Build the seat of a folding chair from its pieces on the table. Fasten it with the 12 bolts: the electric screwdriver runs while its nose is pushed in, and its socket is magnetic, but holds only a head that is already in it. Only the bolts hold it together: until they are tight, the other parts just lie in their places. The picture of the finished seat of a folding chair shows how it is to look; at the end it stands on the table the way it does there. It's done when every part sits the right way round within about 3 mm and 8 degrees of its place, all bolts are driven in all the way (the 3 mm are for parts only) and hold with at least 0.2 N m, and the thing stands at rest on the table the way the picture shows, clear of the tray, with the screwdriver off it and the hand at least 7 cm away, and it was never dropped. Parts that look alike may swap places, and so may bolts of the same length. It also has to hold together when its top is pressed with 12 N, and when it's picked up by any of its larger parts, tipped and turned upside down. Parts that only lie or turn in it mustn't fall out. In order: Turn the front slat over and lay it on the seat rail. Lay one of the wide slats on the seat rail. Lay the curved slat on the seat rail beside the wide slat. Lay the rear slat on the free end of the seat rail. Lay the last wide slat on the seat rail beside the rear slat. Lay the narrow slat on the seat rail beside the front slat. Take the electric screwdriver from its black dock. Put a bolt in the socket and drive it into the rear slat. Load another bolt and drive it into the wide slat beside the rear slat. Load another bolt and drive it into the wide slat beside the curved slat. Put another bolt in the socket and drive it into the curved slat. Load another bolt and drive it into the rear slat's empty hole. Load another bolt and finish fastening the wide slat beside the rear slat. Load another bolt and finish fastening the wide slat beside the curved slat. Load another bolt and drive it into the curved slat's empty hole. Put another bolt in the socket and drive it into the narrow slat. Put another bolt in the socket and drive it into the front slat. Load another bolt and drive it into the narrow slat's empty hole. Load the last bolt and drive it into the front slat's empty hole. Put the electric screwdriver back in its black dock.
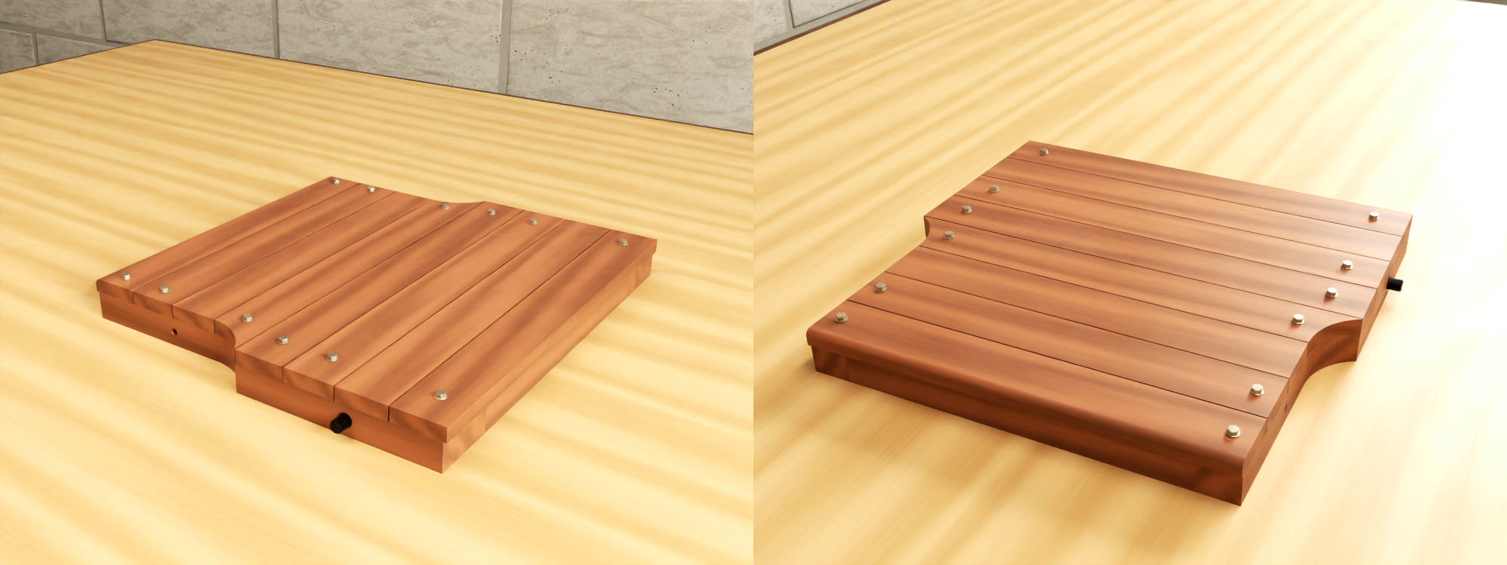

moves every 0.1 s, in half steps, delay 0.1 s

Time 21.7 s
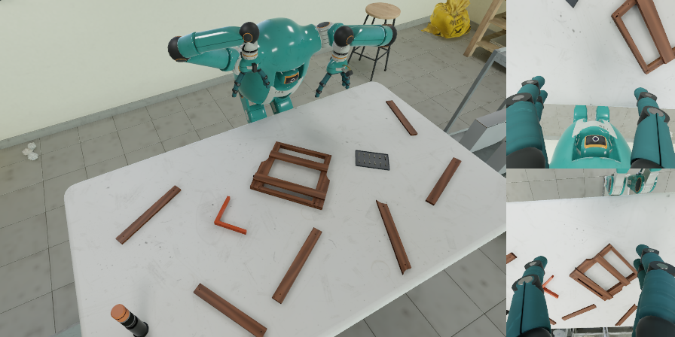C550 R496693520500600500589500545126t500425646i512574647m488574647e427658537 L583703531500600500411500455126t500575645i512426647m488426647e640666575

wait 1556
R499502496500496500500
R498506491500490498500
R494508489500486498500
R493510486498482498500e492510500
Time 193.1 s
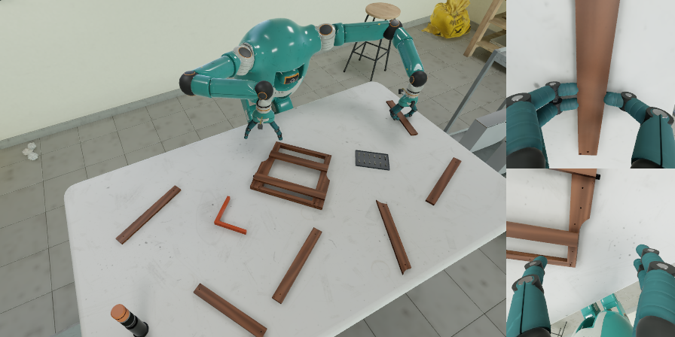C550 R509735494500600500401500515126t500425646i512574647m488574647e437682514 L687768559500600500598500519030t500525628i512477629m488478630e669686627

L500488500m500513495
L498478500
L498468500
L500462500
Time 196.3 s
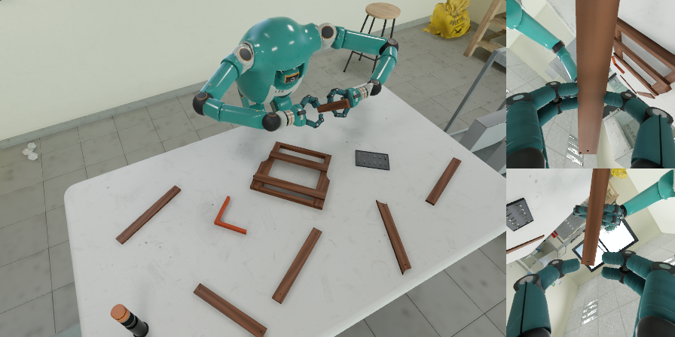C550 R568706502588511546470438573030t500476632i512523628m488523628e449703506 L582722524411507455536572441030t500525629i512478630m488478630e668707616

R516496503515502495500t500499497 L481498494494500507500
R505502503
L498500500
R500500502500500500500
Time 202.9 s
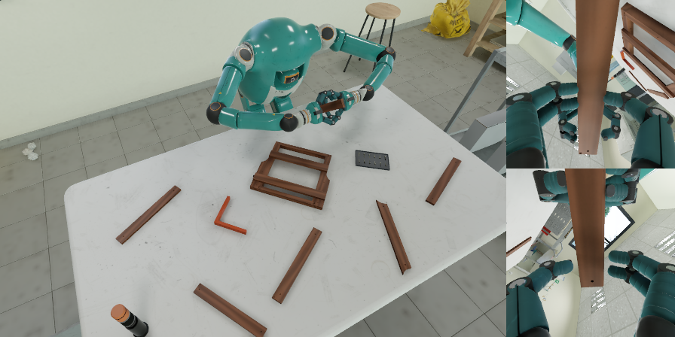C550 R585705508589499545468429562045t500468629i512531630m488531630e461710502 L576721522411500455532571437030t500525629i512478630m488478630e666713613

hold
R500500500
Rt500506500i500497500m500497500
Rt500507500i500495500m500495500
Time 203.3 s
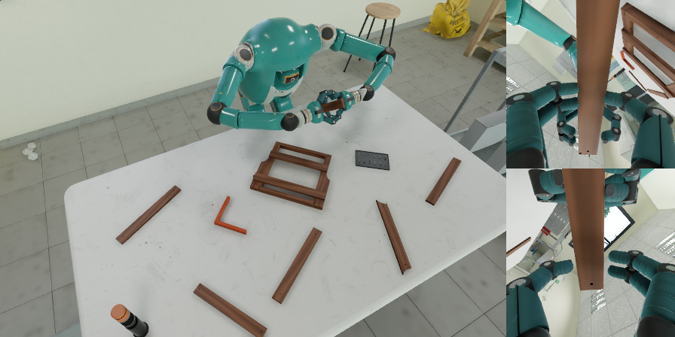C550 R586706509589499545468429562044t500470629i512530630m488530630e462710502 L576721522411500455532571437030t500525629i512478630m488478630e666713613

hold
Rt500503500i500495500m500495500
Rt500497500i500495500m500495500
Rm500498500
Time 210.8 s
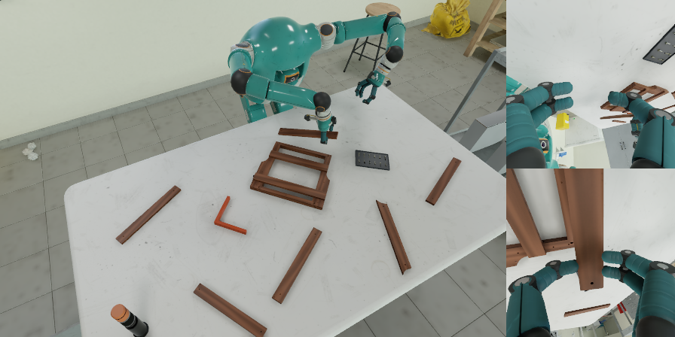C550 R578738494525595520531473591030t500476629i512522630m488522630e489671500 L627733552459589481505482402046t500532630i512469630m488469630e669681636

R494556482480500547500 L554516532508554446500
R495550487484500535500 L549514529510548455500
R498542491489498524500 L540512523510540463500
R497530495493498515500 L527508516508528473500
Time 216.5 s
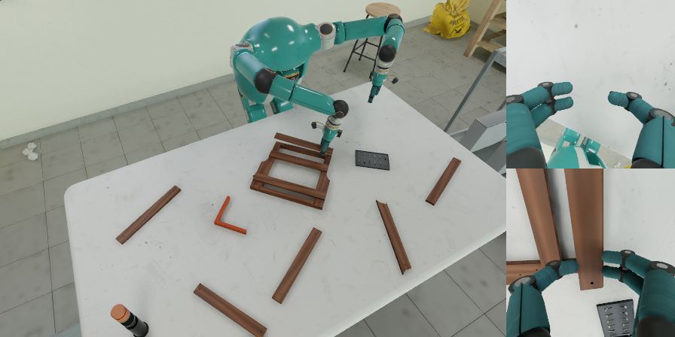C550 R575753490491599504535500594030t500476629i512522631m488522631e511674504 L643737561500600500453500412046t500532630i512469630m488469630e669681631

R498530500508500491500
R500532502508500491500
R500528502506500491500
R500518500502500490500
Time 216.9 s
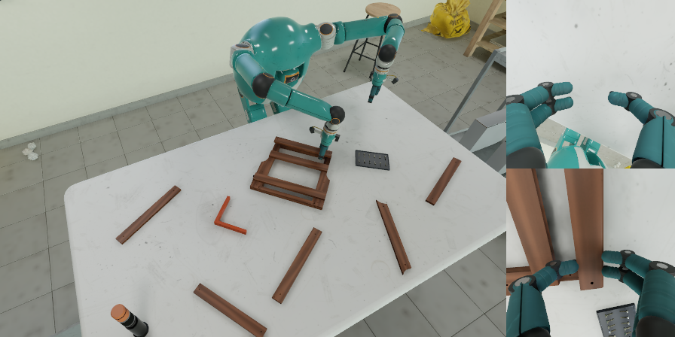C550 R575759490496600509536493593030t500476629i512522631m488522631e509678503 L643737561500600500453500412046t500532630i512469630m488469630e669681631

R500512498500500492500
hold
R500504500500500498500
hold
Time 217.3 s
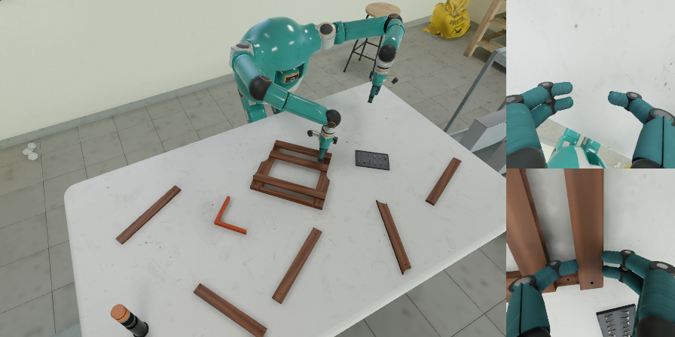C550 R576762490501600510535491593030t500476629i512522631m488522631e506680501 L643737561500600500453500412046t500532630i512469630m488469630e669681631

hold
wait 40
R500500502t500512494i500489494m500490496
Rt500505498i500495498m500496499
Rt500499500i500501500m500501500
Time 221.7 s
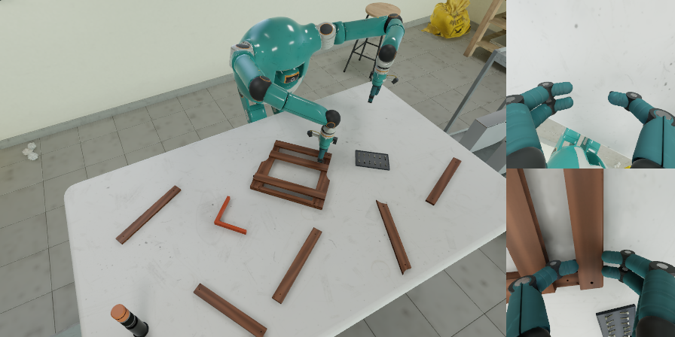C550 R576762490502600510535490593030t500475629i512522630m488522631e506680501 L643737561500600500453500412046t500532630i512469630m488469630e669681631

Rt500498500i500502500m500502500
Rt500496500i500504500m500503500
Rt500496500i500505500m500504500
Rt500495500i500505500m500506500
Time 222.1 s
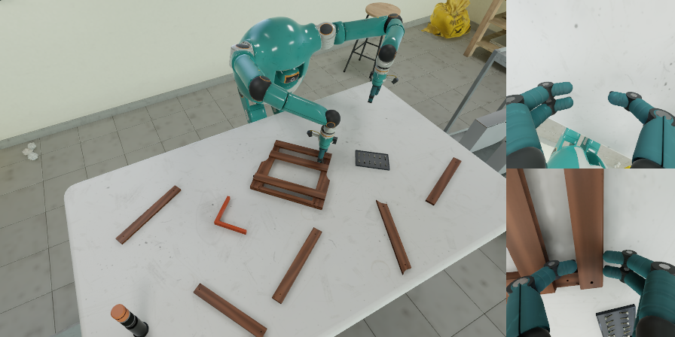C550 R575762490502599510535490593035t500473629i512525631m488524631e506680501 L643737561500600500453500412046t500532630i512469630m488469630e669681631

Ri500504500
R500500498t500496501
Rt500496501
hold
Rt500496501
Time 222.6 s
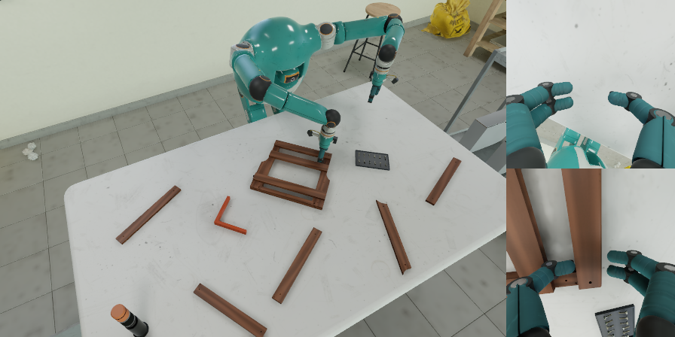C550 R576762491502600510535490593043t500470629i512529631m488530631e506680502 L643737561500600500453500412046t500532630i512469630m488469630e669681631

hold
hold
hold
Rt500497501
hold
hold
Rt500497501
hold
hold
hold
hold
hold
hold
hold
hold
hold
hold
hold
hold
hold
hold
hold
hold
hold
hold
hold
hold
hold
Rt500497501
hold
hold
hold
Rt500497501
hold
hold
hold
Rt500497501
hold
hold
hold
Rt500497501
hold
hold
hold
hold
hold
hold
hold
hold
hold
hold
hold
hold
hold
hold
hold
hold
hold
hold
hold
hold
hold
hold
hold
hold
hold
hold
Rt500498501
hold
hold
hold
hold
Rt500497501
hold
hold
hold
Rt500497500
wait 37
Rt500497500
hold
hold
hold
hold
hold
hold
hold
hold
Rt500497501
hold
hold
hold
hold
hold
hold
hold
hold
hold
hold
hold
hold
hold
hold
hold
hold
hold
Rt500497501
hold
hold
hold
hold
hold
hold
hold
hold
hold
hold
hold
hold
Rt500498501
hold
hold
hold
hold
hold
hold
hold
hold
hold
hold
Rt500497500
hold
hold
hold
hold
hold
hold
hold
hold
hold
hold
hold
hold
Rt500497501
hold
hold
hold
hold
hold
hold
hold
hold
hold
hold
hold
hold
hold
hold
hold
hold
hold
hold
hold
hold
hold
hold
hold
hold
hold
hold
hold
R499496496
R499490496
R498476498
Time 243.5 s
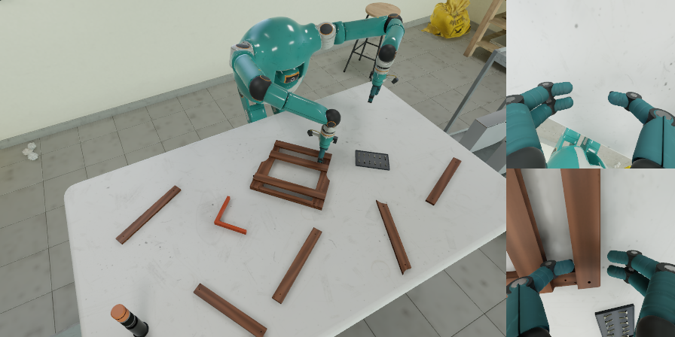C550 R576761490501600510535491593044t500468631i512529631m488530631e506679502 L643737561500600500453500412046t500532630i512469630m488469630e669681631

R498462502t500499500
R489452502498492498500t500502499
R475448501498482498500
R454450502498466498500t500502499
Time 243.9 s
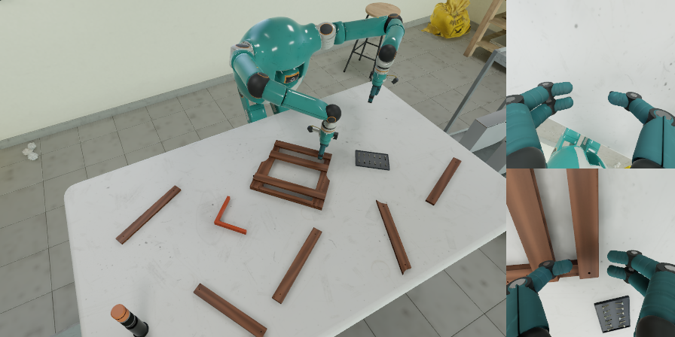C550 R575754490502600509533491594046t500467631i512530631m488530631e503676502 L643737561500600500453500412046t500532630i512469630m488469630e669681631

R436458504497450497500
R419470505497436497500
R407480504497426497500
R399486505497422497500e403486506
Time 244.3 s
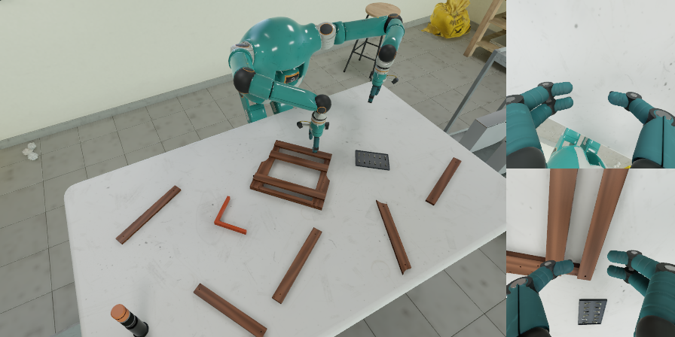C550 R559745491501600507491493599044t500469630i512530631m488530631e484670501 L643737561500600500453500412046t500532630i512469630m488469630e669681631

R396486506497422497500
R398486507497422497500
R396488508496420499500
R398484507496420499500
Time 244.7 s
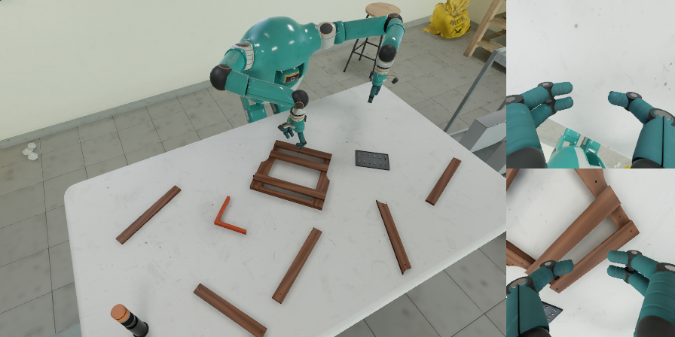C550 R537742492501600504437497578044t500469630i512530631m488530631e461668505 L643738561500600500453500412046t500532630i512469630m488469630e669681631

R400482507496422499500
R409484505498430500500
R419490505498438502500
R442492504498454502500
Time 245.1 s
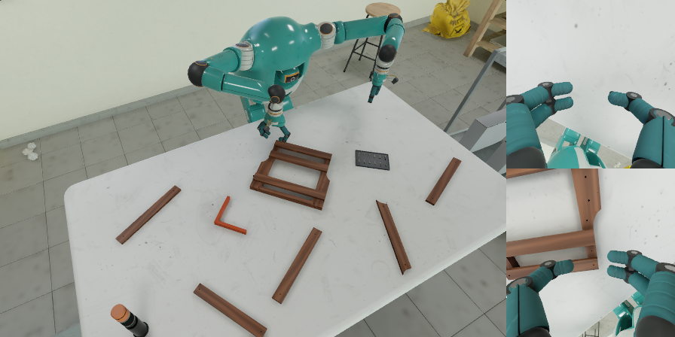C550 R516738494500600501406500534044t500469630i512530631m488530631e442669513 L643737561500600500453500412046t500532630i512469630m488469630e669681631

R461494502500470502500
R482498500500484502500
R494500499
hold
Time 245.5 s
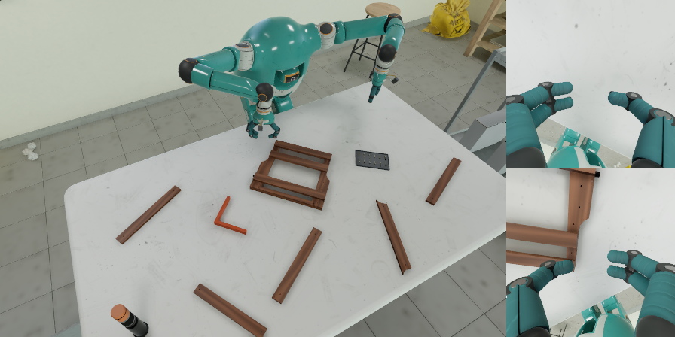C550 R508737494499600500401500514044t500469630i512530631m488530631e438669516 L643737561500600500453500412046t500532630i512469630m488469630e669681631

hold
hold
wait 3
B501501496
B502504486
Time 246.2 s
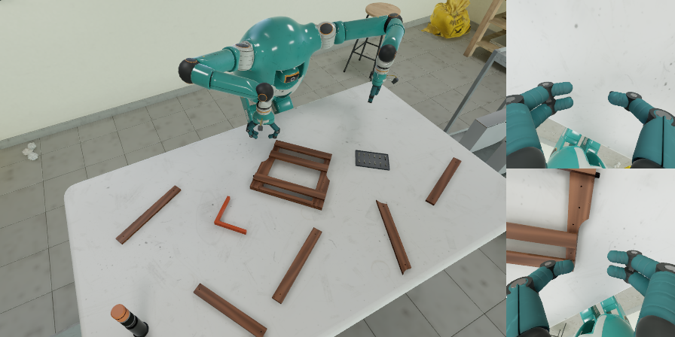C550 R508737494499600500401499515044t500469630i512530631m488530631e438669516 L643737561501600500453500412046t500532630i512469630m488469630e669681631

B503508474
R502500500 B505511463
B507514453
B508517444
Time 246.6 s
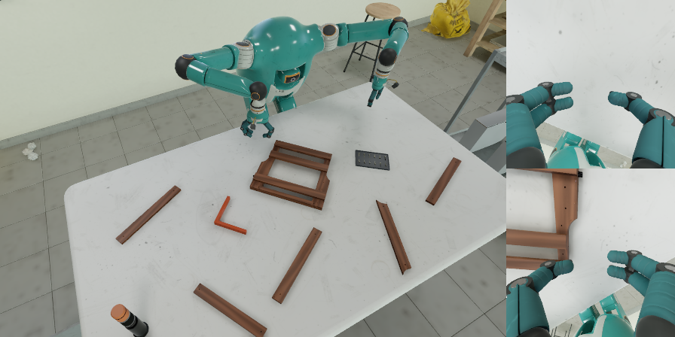C550 R501737496499600500403499523044t500469630i512530631m488530631e434669523 L641737551501600500445500416046t500532630i512469630m488469630e672681621

B509519436
B510521430
B511522425
B512523422
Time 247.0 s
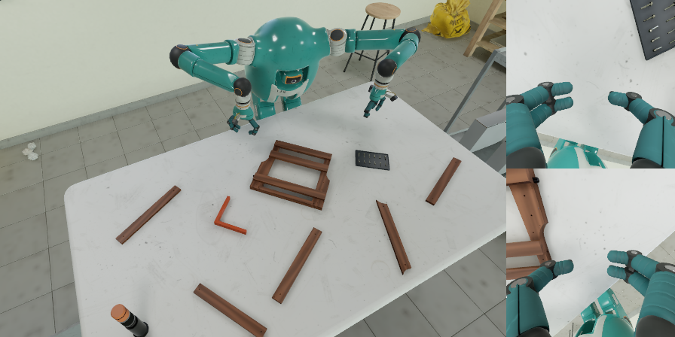C550 R485737503499600500409499542044t500469630i512530631m488530631e425669542 L634737530500600500430500429046t500532630i512469630m488469630e678681594

B512523422
B512523422
B511522424
B511521429
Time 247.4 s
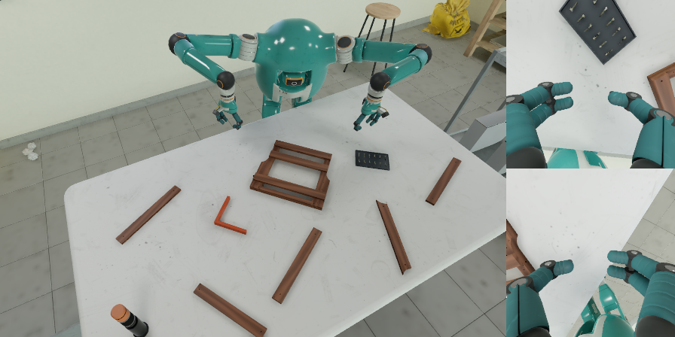C550 R467737517499600500423499564044t500469630i512530631m488530631e419669573 L617737504500600500414500449046t500532630i512469630m488469630e676681550

B510519435
B508517442
B507515451
B505512461
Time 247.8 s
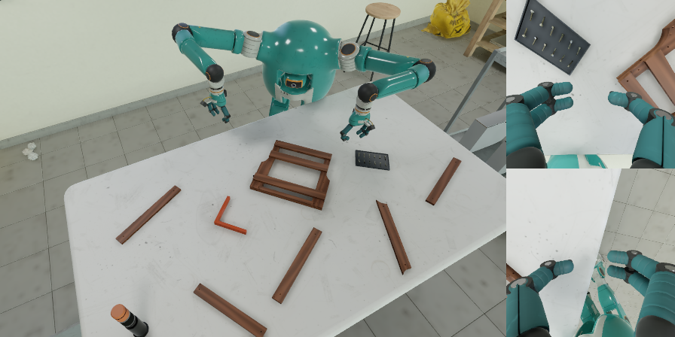C550 R458737528499600500435499576044t500469630i512530631m488530631e419669589 L604738491500600500407500464046t500532630i512469630m488469630e670681529

B504508472
B502505483
hold
hold
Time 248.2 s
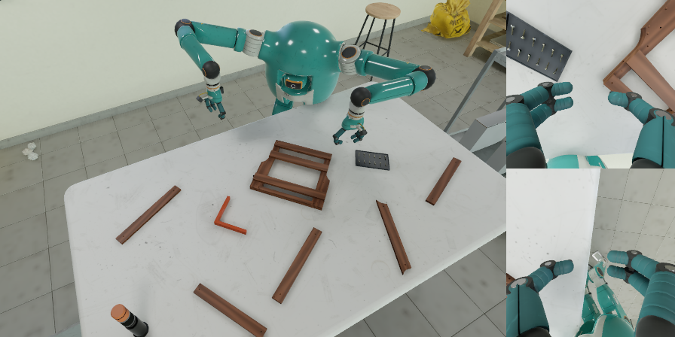C550 R455737533499600500441499580044t500469630i512530631m488530631e421669599 L597738485500600500404500471046t500532630i512469630m488469630e665681517

hold
hold
hold
hold
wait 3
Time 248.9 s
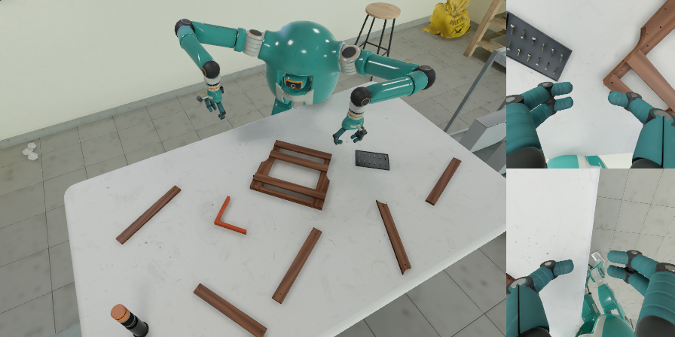C550 R455737533499600500440499580044t500469630i512530631m488530631e421669599 L598737486500600499404500471046t500532630i512469630m488469630e665681517

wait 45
L504500499500498500500
L515500497500492500500
L531500497500484500500
L550498496500474500500
L569498494500466500500
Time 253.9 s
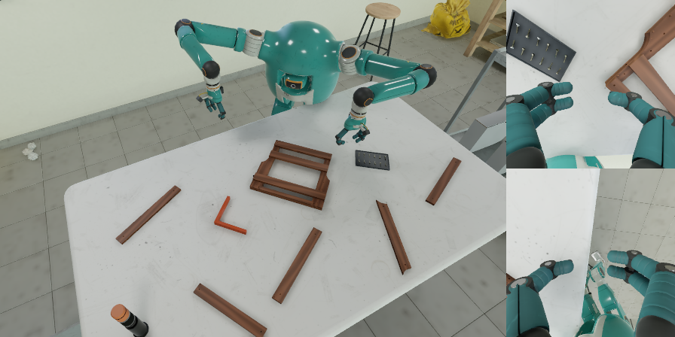C550 R455737533499600500440499580044t500469630i512530631m488530631e421669599 L601738485500600499406500465046t500532630i512469630m488469630e668680519

L586500492500458500500
L594502490500452500500
L601502487500450500500
L599504487500450500500
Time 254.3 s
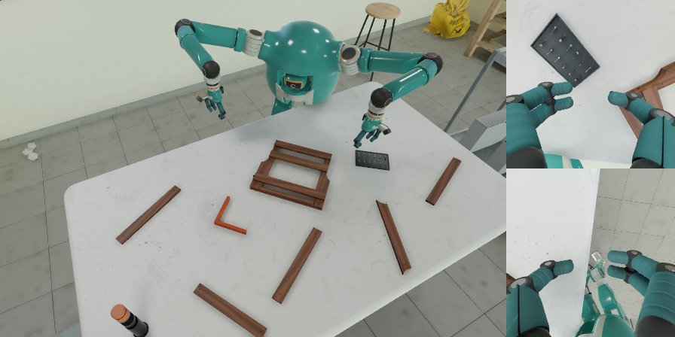C550 R455737533499600500440499580044t500469630i512530631m488530631e421669599 L621738483500600500424500435046t500532630i512469630m488469630e677672535

L597508488500450500500
L597508488500450500500
L596510490500450500500
L596510490500452500500
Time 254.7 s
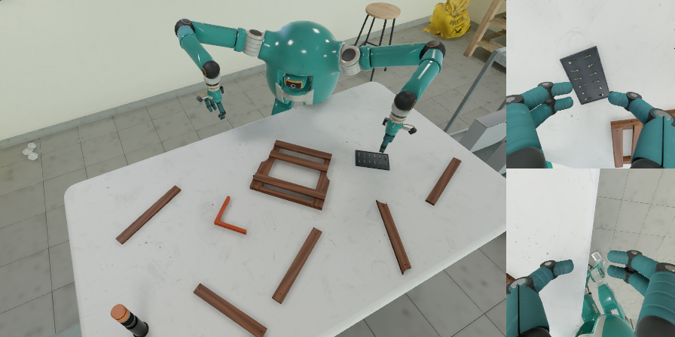C550 R455737533499600500440499580044t500469630i512530631m488530631e421669599 L643739481500600500454500411046t500532630i512469630m488469630e680667545

L596512490500452498500e507492524
L594514490500452498500
L595518488500450500500
L595524488500450500500
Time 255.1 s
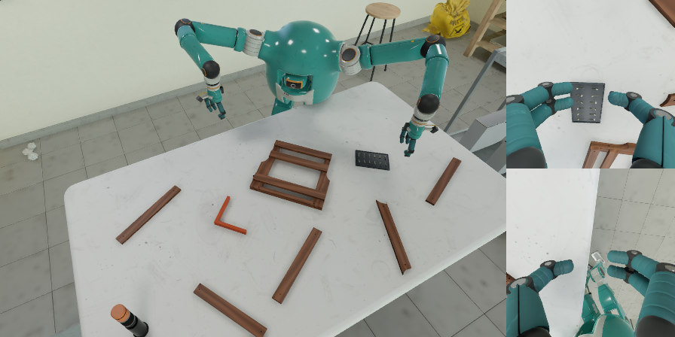C550 R455737533499600500440499580044t500469630i512530631m488530631e421669599 L661741479500600500484500401046t500532630i512469630m488469630e681665548

L595524488500452498500
L593526487500452498500
L593528487500452498500
L592530489498454500500
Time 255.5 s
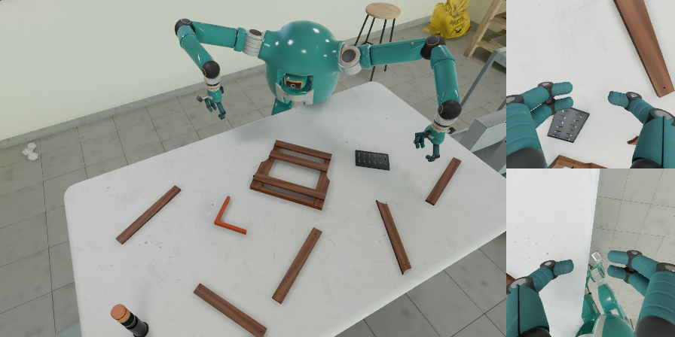C550 R455737533499600500440499580044t500469630i512530631m488530631e421669599 L681747476500600501521501402046t500532630i512469630m488469630e681666547

L592530489498454500500
L592532489500454498500
L588536490500456498500
L580538491500460498500
